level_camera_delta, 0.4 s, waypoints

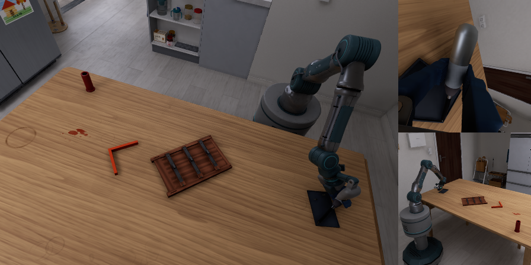R 668 833 329, 62 68 -40, 28 -67 -69, 29. Base. Camera 887, 7 79 61, 100 -9 0

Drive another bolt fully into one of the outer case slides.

R494459508500500500472 B500501500
